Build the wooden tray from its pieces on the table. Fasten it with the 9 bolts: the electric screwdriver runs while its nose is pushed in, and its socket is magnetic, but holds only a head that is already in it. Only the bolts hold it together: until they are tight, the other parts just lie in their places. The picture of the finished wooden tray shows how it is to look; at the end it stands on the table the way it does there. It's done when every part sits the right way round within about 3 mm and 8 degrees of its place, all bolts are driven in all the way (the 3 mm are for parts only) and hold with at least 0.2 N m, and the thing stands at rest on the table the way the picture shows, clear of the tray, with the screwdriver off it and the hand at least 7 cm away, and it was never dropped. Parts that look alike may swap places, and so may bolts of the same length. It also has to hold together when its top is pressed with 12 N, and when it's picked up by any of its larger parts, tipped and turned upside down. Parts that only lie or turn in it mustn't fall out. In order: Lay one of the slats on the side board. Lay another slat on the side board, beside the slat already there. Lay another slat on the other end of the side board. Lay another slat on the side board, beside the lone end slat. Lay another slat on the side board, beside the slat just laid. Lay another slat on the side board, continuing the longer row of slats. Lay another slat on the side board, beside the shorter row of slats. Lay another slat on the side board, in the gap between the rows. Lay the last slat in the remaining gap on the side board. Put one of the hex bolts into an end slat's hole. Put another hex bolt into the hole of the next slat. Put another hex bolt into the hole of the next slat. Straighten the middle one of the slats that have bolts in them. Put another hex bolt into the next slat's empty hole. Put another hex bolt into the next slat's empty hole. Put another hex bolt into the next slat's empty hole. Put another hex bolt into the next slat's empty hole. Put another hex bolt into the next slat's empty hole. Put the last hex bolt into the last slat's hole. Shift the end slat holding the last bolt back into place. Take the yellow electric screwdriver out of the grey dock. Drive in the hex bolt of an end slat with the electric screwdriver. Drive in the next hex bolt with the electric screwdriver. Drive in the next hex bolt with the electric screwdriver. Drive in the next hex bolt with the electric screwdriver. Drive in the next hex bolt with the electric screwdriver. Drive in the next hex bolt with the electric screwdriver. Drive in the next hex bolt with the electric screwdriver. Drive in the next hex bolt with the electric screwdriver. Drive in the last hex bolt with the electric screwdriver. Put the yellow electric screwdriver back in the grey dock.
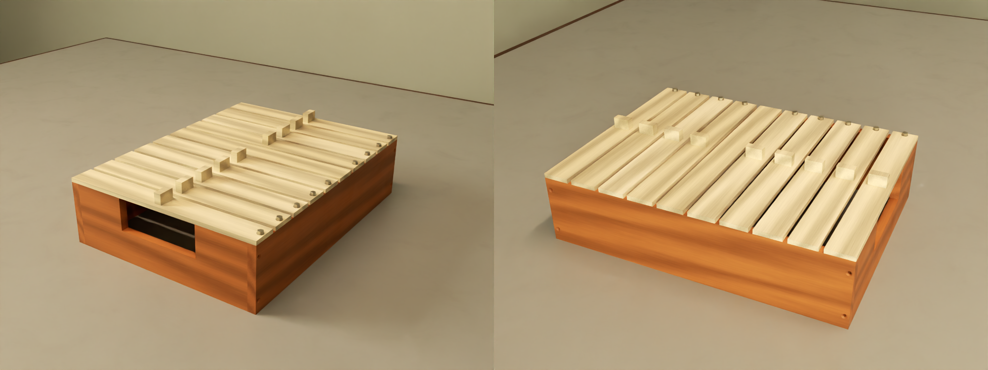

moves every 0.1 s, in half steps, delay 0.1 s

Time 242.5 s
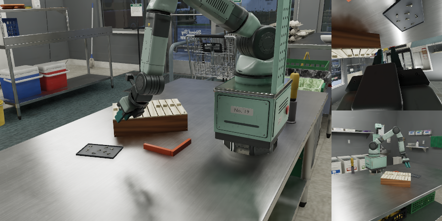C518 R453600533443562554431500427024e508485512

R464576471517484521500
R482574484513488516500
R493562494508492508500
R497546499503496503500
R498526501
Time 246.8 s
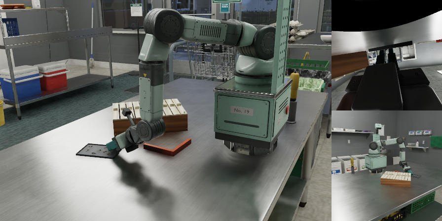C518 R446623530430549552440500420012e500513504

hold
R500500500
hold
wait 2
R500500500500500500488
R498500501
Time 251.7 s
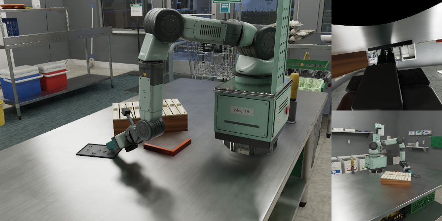C518 R446621530430549552440500420006e500513504

R513426510490510487500
R526420522486516482500
R542422534480522478500
R557438543477524475500
R568452550474526474500
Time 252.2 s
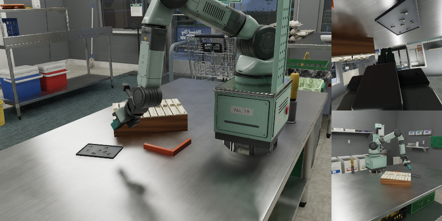C518 R453603535445565553431500428006e505489513

R575466551471526473500
R577474555470528474500
R576482557468528474500
R577490559464528476500
R576494557465528478500
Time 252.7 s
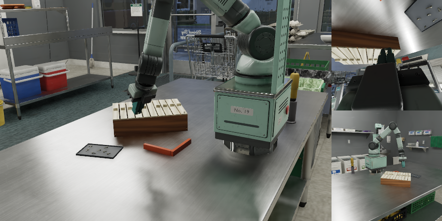C518 R472595549474587541416500446006e515469532

R577496561464528480500
R577498561463528483500
R580502562463526485500
R578502558466524486500
R578502558468522490500
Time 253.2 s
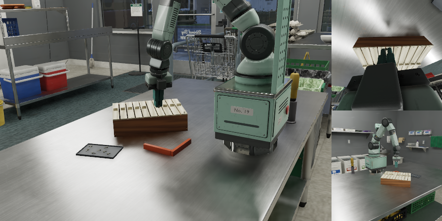C518 R495594566497599512404500470006e528461566

R572508554471520493500
R561524544475516493500
R543538530482512494500
R524542516
R509534507497502499500
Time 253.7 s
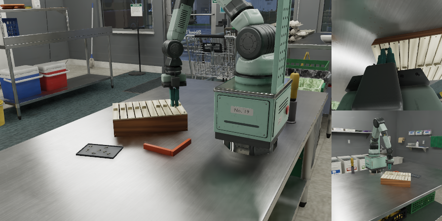C518 R508600575502600493401501483006e537465587

R501518502
hold
R500500500
hold
R500500500
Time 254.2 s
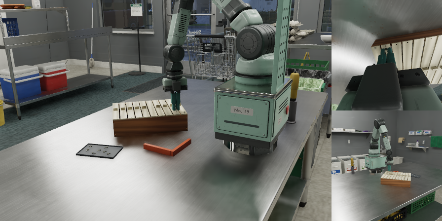C518 R509603576502600492401501483006e534468589

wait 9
R500502500
R501506502
R501508502
R500506500
hold
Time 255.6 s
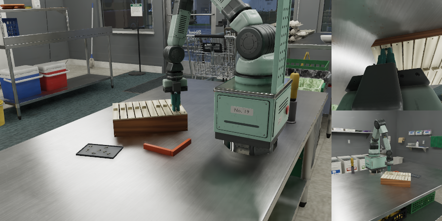C518 R509605576502600492401501483006e533469589

R500502500
hold
R503502501
R502502499
hold
R497502499
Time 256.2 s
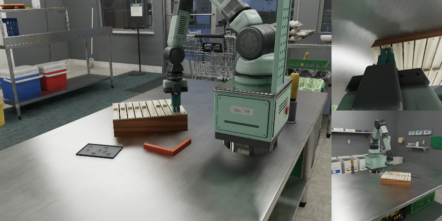C518 R509605576502600492401501483006e533469588

R497504499
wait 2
R502502499
R504502498
hold
R501502497
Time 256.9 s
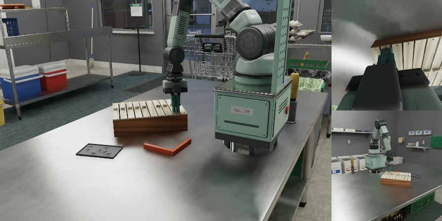C518 R509606576502600492401501483006e532469588

R498502496
R497502497
hold
hold
R500500500
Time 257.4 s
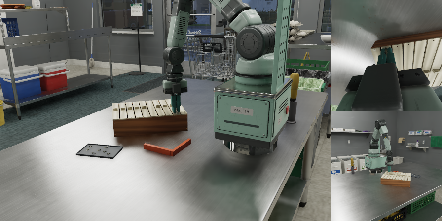C518 R509606575503600492401501483006e532470588

R501502502
hold
R499500503
R499500503
hold
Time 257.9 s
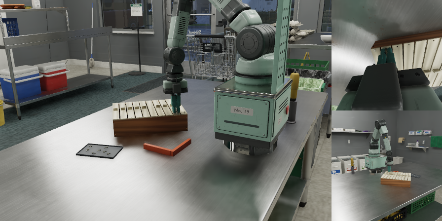C518 R509606575502600492401501483006e532470588

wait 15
R498502501
hold
hold
hold
hold
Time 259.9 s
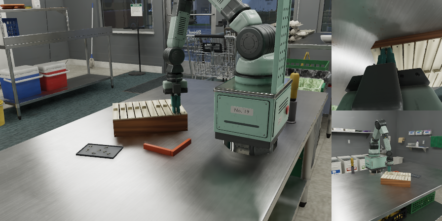C518 R509606575503600492401501483006e532470588

R499502503
hold
hold
R498502501
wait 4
R500500500
hold
R500502500
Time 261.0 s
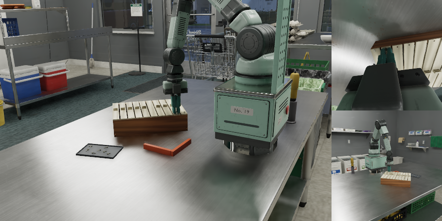C518 R509606575502600492401501483006e531470588

hold
R498502501
R499502503
R501502502
hold
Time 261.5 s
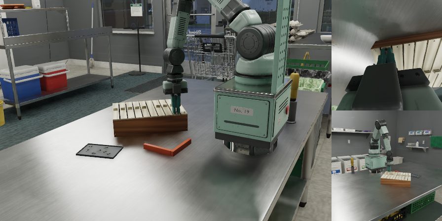C518 R509606575502600492401501483006e532470588

R500502500
R502502499
hold
R499502498
R497502499
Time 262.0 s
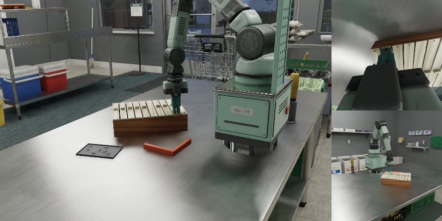C518 R509606575502600492401501483006e531470588

hold
R496502502
hold
R495502504
R496502506
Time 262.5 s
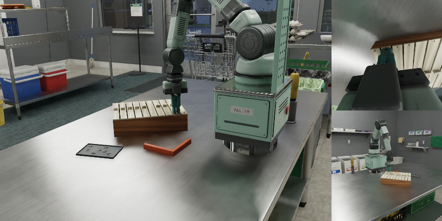C518 R509606575503600492401501483006e531470588

hold
R498502505
R500500504503500501500
R501500502
R503500501503498501500
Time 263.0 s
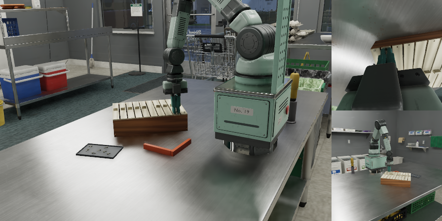C518 R509606575502600492402501483006e532470588

R502502499
hold
R501502497
hold
hold
